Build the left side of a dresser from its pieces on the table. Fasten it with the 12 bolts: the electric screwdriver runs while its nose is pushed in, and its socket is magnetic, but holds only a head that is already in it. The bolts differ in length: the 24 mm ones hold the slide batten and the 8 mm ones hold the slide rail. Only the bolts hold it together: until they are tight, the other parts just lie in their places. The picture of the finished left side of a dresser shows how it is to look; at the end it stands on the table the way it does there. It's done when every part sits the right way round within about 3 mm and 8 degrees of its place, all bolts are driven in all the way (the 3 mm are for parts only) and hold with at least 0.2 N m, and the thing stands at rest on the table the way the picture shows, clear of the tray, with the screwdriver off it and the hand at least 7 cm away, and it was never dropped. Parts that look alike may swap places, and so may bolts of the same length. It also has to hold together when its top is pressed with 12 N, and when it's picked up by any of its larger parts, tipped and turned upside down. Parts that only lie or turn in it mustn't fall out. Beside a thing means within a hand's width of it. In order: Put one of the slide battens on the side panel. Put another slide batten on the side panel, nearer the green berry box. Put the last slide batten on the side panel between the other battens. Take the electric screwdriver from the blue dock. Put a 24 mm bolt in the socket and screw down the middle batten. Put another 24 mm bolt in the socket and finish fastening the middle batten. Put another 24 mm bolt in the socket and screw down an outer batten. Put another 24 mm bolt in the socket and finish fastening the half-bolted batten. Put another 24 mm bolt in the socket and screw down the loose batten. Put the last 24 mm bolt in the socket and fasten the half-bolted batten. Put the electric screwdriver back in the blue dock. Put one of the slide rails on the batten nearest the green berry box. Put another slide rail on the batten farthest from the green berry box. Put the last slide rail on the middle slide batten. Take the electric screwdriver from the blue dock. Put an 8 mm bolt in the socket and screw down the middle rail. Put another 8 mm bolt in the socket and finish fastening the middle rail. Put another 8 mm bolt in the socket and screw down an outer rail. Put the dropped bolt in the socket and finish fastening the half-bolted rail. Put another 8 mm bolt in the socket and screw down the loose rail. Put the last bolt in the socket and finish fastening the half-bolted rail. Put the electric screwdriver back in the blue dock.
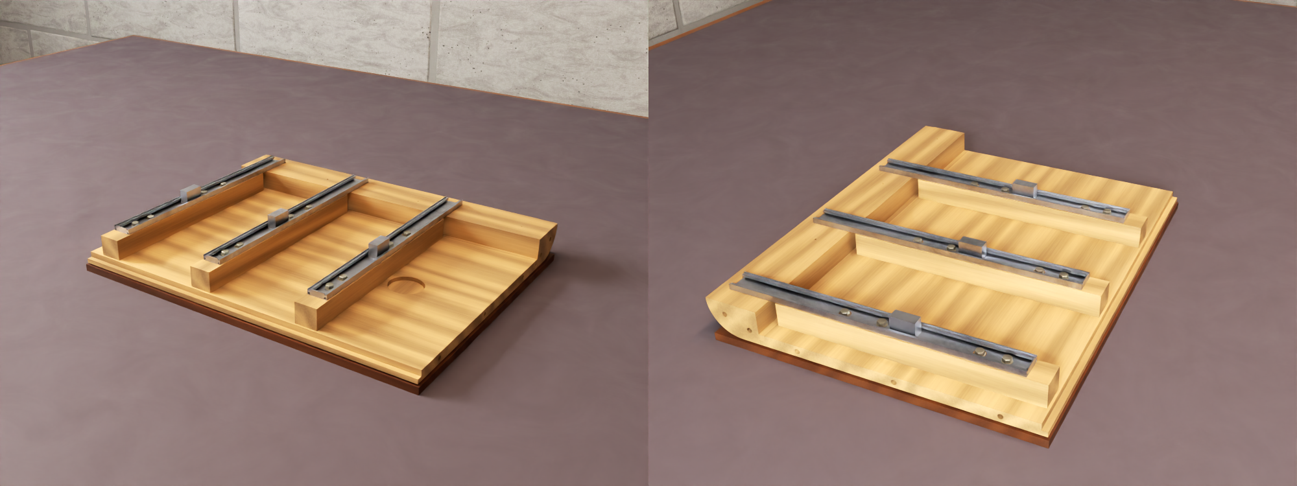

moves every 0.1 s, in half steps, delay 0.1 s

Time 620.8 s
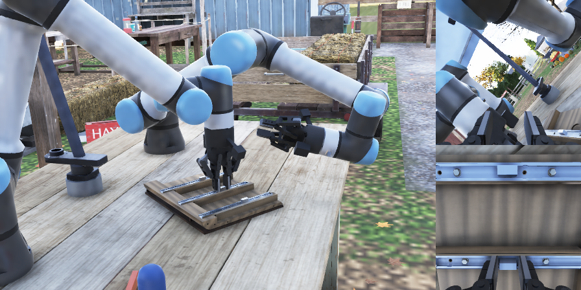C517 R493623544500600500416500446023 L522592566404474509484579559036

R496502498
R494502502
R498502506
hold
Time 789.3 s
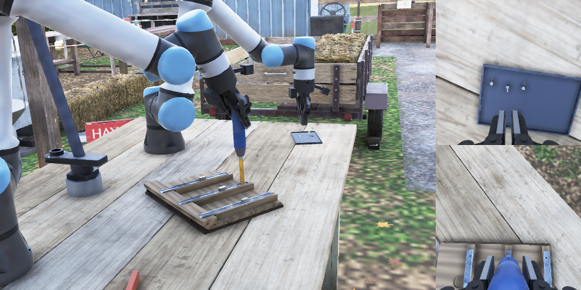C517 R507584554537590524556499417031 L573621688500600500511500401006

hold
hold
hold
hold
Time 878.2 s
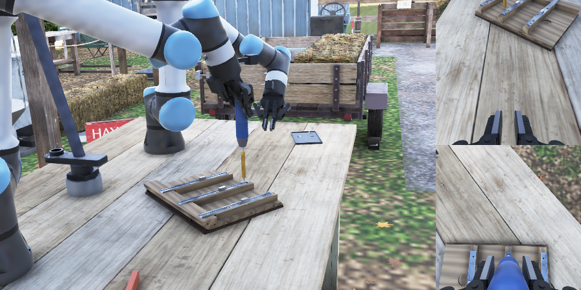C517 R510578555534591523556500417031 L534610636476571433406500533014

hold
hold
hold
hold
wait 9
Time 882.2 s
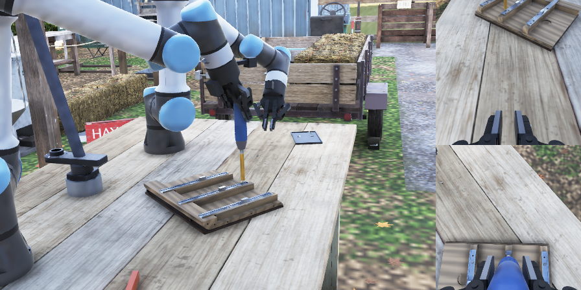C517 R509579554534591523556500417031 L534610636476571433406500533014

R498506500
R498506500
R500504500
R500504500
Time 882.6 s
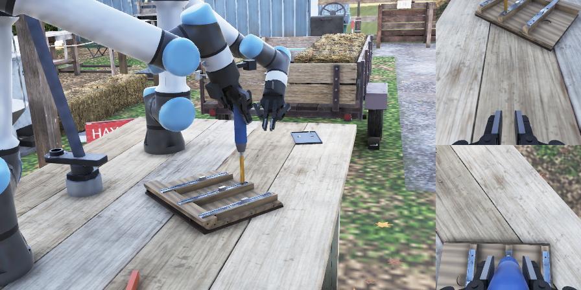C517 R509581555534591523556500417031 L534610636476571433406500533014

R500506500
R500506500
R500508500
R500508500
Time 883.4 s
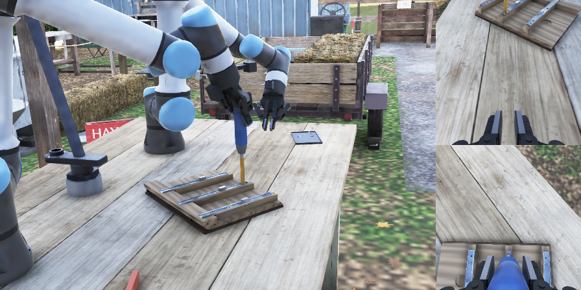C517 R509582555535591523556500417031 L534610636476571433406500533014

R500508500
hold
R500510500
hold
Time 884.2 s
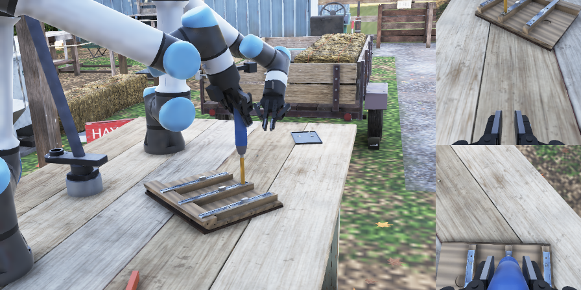C517 R509582555534591523556500417031 L534610636476571433406500533014

hold
hold
hold
hold
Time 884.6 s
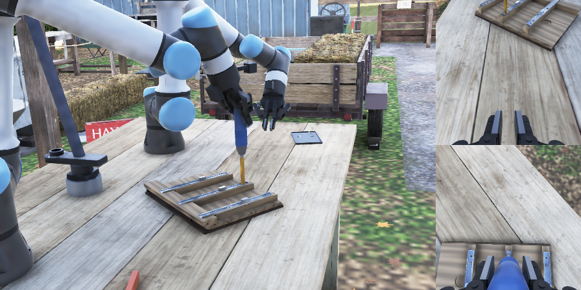C517 R509583555534591523556500417031 L534610636476571433406500533014

R498510500
hold
hold
hold
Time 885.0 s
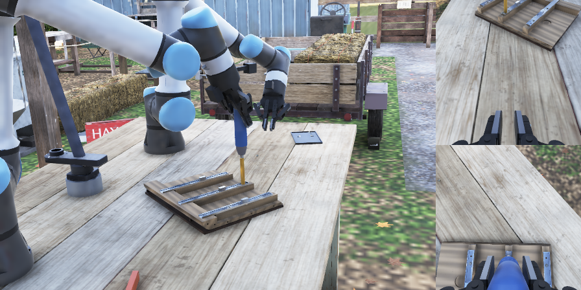C517 R509583555535591523556500417031 L534610636476571433406500533014

R500510500
hold
hold
hold
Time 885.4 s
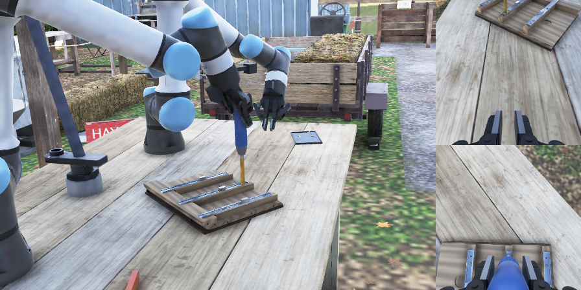C517 R509583555534591523556500417031 L534610636476571433406500533014

hold
R500510500
hold
hold
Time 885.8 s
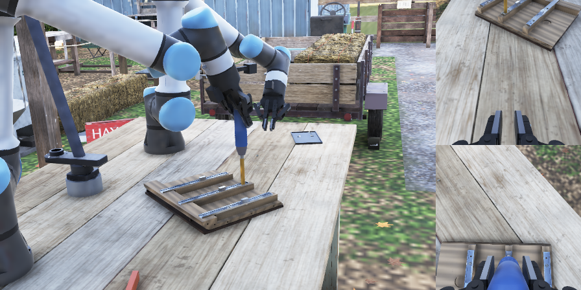C517 R509583555534591523556500417031 L534610636476571433406500533014

hold
hold
R498510500
hold
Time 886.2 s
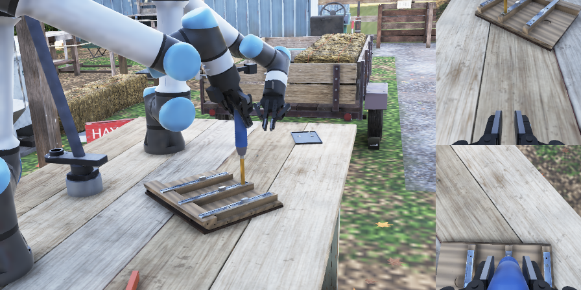C517 R509583555534591523556500417031 L534610636476571433406500533014

hold
hold
R500510500
hold
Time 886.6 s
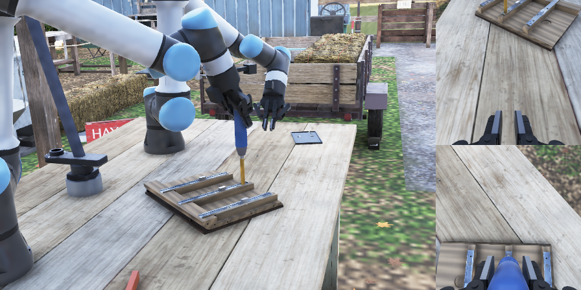C517 R509583555535591523556500417031 L534610636476571433406500533014

hold
hold
hold
hold
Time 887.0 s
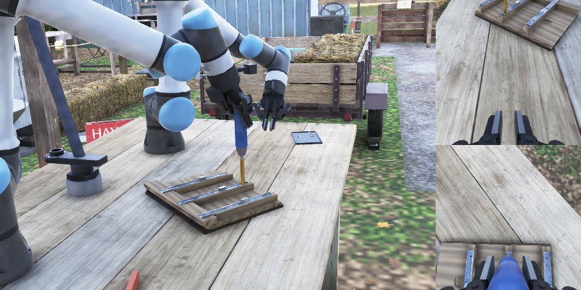C517 R509583555534591523556500417031 L534610636476571433406500533014

hold
hold
hold
hold
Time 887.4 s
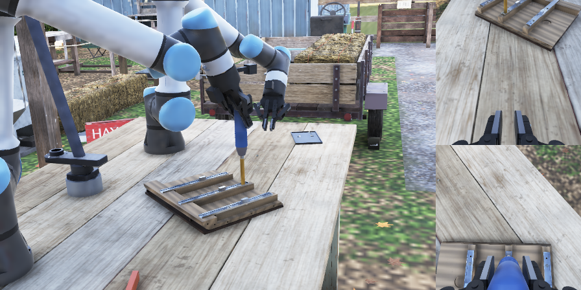C517 R509583555534591523556500417031 L534610636476571433406500533014

hold
hold
hold
hold
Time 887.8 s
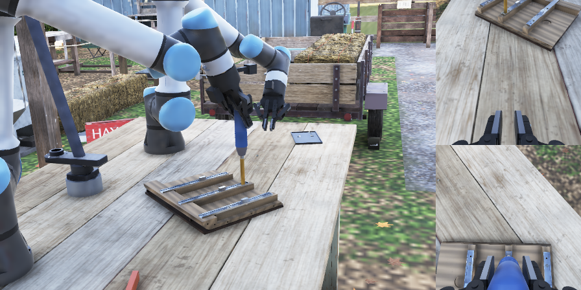C517 R509583555534591523556500417031 L534610636476571433406500533014

hold
hold
hold
hold
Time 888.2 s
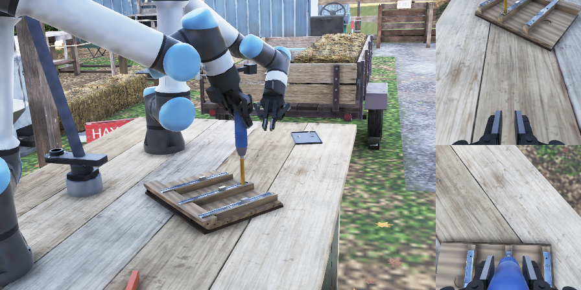C517 R509583555534591523556500417031 L534610636476571433406500533014

hold
hold
hold
hold
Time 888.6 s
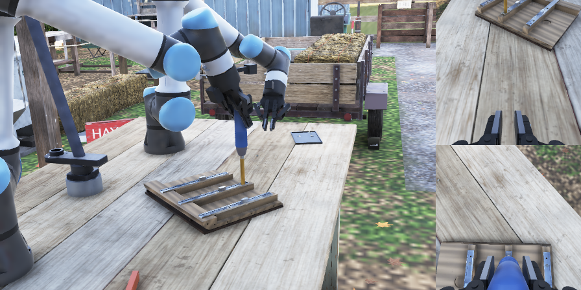C517 R509583555534591523556500417031 L534610636476571433406500533014

hold
hold
hold
hold
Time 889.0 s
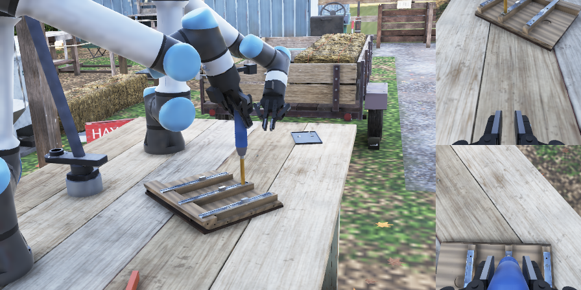C517 R509583555534591523556500417031 L534610636476571433406500533014

hold
hold
hold
hold
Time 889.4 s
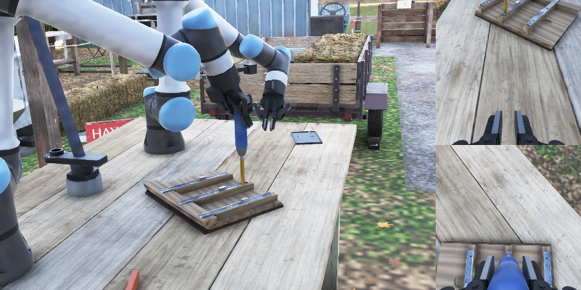C517 R509583555534591523556500417031 L534610636476571433406500533014

hold
hold
hold
hold
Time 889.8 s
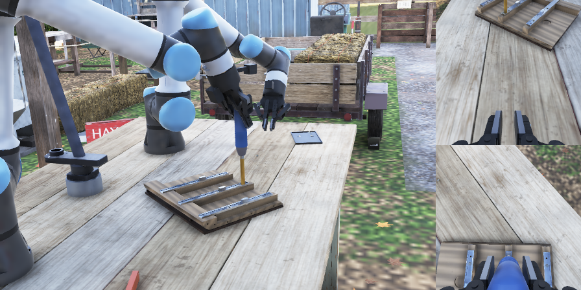C517 R509583555534591523556500417031 L534610636476571433406500533014

hold
hold
hold
hold
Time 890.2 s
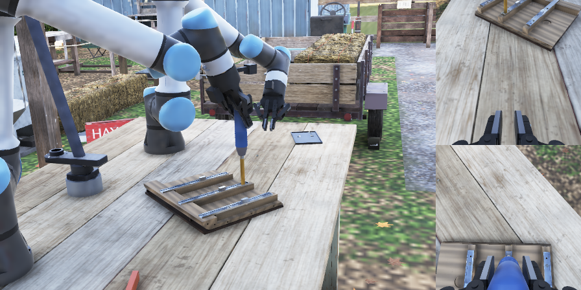C517 R509583555534591523556500417031 L534610636476571433406500533014

hold
hold
hold
hold
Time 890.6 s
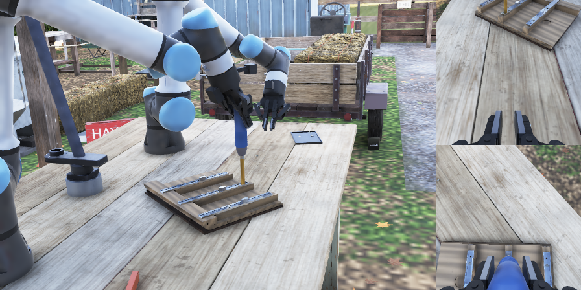C517 R509583555534591523556500417031 L534610636476571433406500533014

hold
hold
hold
hold
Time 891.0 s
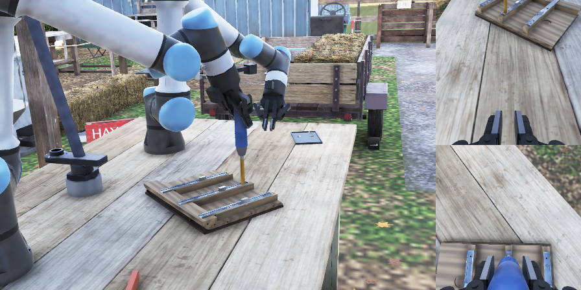C517 R509583555534591523556500417031 L534610636476571433406500533014

hold
hold
hold
hold
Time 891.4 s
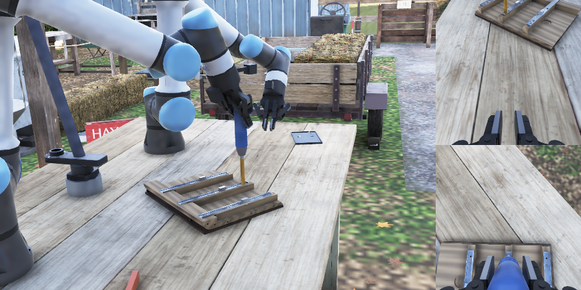C517 R509583555534591523556500417031 L534610636476571433406500533014

hold
hold
hold
hold
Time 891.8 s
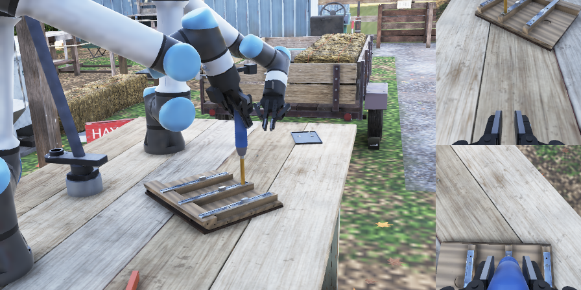C517 R509583555534591523556500417031 L534610636476571433406500533014

hold
hold
hold
hold
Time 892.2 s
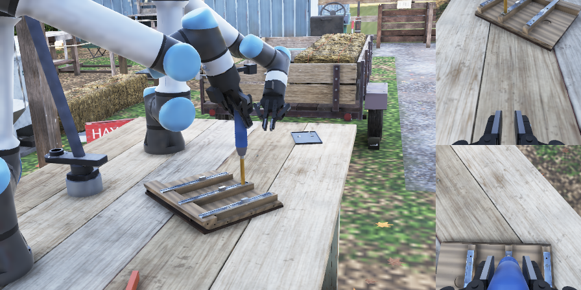C517 R509583555534591523556500417031 L534610636476571433406500533014

hold
hold
hold
hold
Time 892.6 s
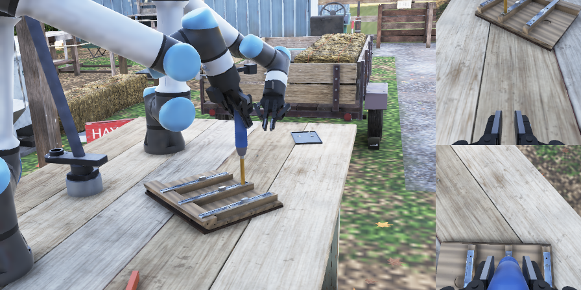C517 R509583555534591523556500417031 L534610636476571433406500533014

hold
hold
hold
hold
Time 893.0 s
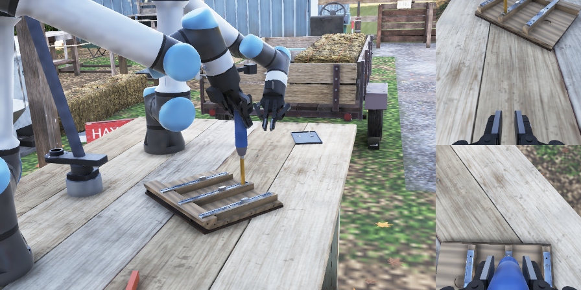C517 R509583555534591523556500417031 L534610636476571433406500533014

hold
hold
hold
hold
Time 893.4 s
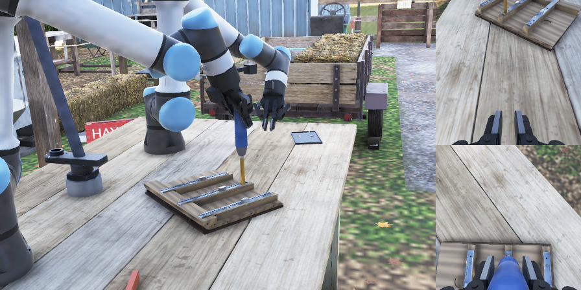C517 R509583555534591523556500417031 L534610636476571433406500533014

hold
hold
L500500500500500500496
R498508500 L498498500502496500500
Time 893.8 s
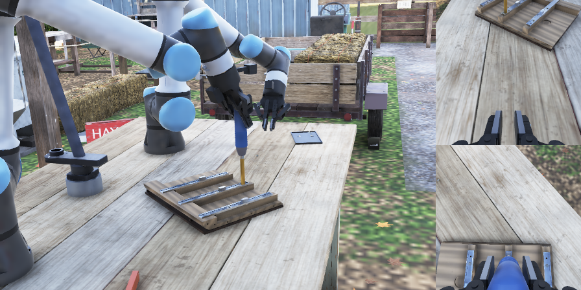C517 R509583555534591523556500417031 L534610636476571433406500533014

R498504500 L496496502506492502500
R498496500 L492494503516484503500
R498486500 L486494503526476502500
R498480498 L482496505534466502500
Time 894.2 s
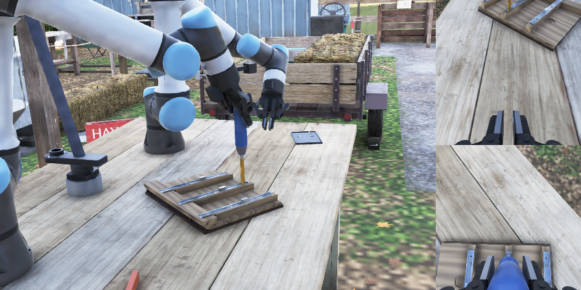C517 R509583555535591523556500417031 L533609637480574436404497527010

R500472498 L478500506538460503500
R502476500 L476506506542456505500
R500482500 L474514506544456505500
R500490500 L476524506544456503500
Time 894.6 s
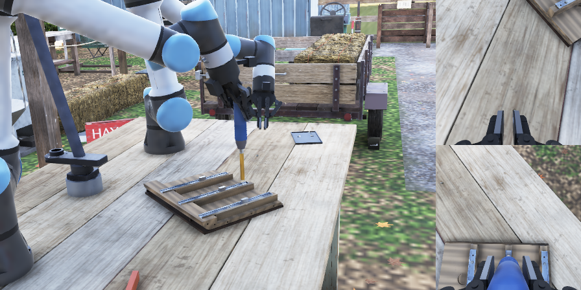C517 R509578554534591523556500417031 L529609638493589455400491498010

L476532506544456503500
L476536506540460503500
L478536506536464503500
L484530505528472502500
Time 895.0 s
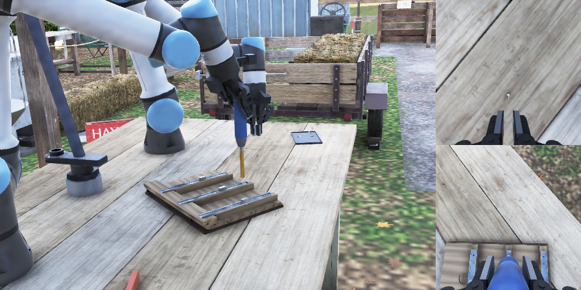C517 R509577554534591523556500417031 L524616639500599484407494464010

L488522505520482501500
L494510502510492501500
L498504500504496500500
hold
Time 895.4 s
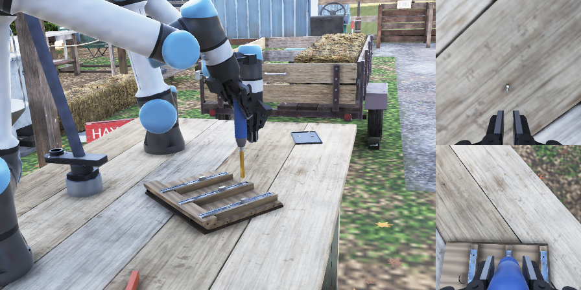C517 R509577554534591523556500417031 L521621640500600500414500449010

hold
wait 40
L500502500
L502508496500502500500
L505516492500504502500
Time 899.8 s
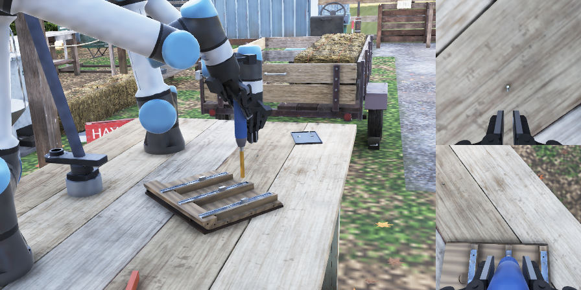C517 R509577554534591523556500417031 L521621640500600500414500449010

L511526485500504502500
L513532483500504500500
L511534483500506498500
L509530485
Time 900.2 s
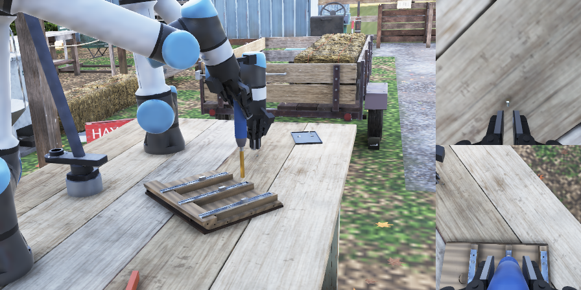C517 R509577555534591523556500417031 L523627637499600500412499452010

L505520490
L502508496
hold
L500502500
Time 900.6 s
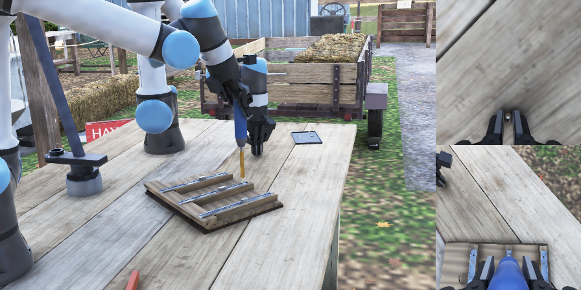C517 R509577554534591523556500417031 L524631635500600500412500453010

hold
hold
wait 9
L500502500
L500504500
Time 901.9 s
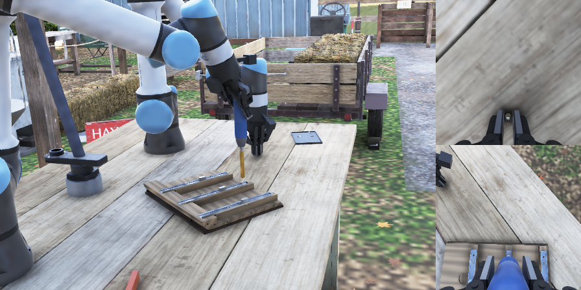C517 R509577554534591523556500417031 L524631635500600500412500453010

L500508500
L500508500
L500508500
L500508500
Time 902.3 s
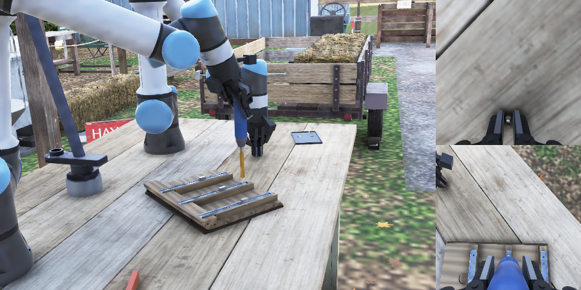C517 R509577554534591523556500417031 L524632635500600500412500453010

L500500500
hold
hold
hold
hold
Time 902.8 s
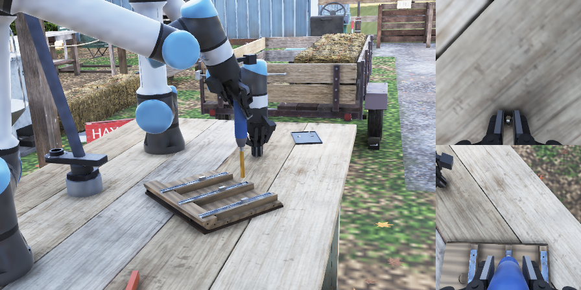C517 R509577554534591523556500417031 L524632635500600500412500453010

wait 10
L500498500
L500496500
L500496500
L500496500
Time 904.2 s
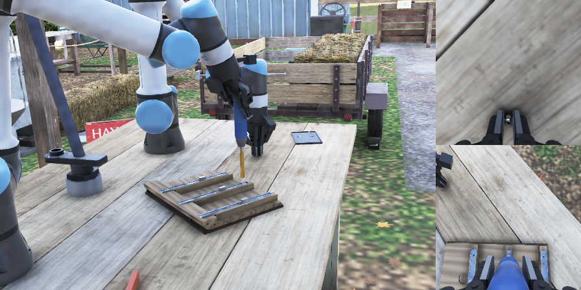C517 R509577554534591523556500417031 L524632635500600500412500453010

hold
L500498500
hold
hold
hold
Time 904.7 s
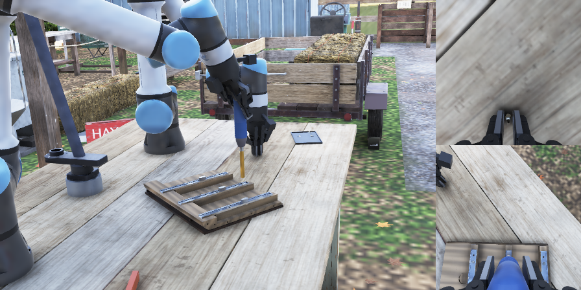C517 R509577554534591523556500417031 L524631635500600500412500453010

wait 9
L500502502
hold
L500502500
L500504500
hold
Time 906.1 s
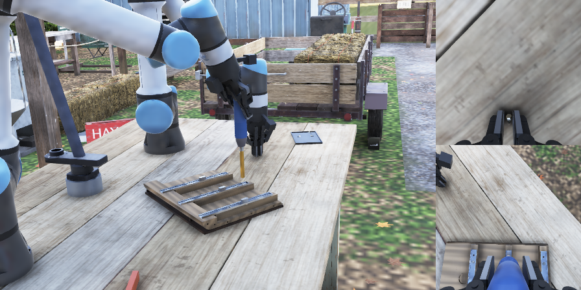C517 R509577554534591523556500417031 L524632635500600500412500453010

hold
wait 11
L500500500500502500497
hold
hold
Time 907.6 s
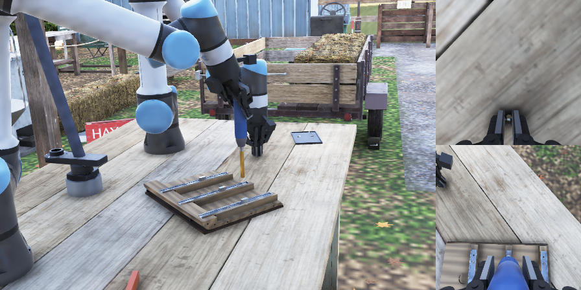C517 R509577554534591523556500417031 L524632636500600500411500454007

hold
hold
L500500500500500500497
hold
hold
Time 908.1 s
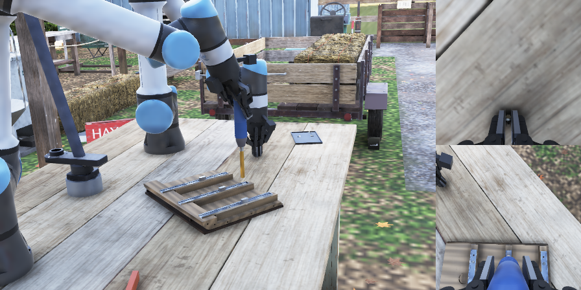C517 R509577554534591523556500417031 L524632636500600500411500454006

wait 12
L500496500
L500490500
L500482498
L502476500500498500500
L506468504500496502500
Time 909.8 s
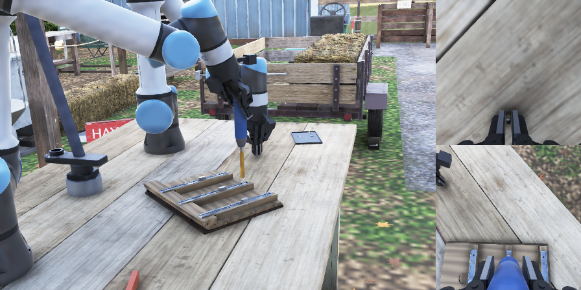C517 R509577554534591523556500417031 L524630635500600500411500454006

L515460509500492500500
L531458520500482500500
L548458531500472500500
L565460542500464502500
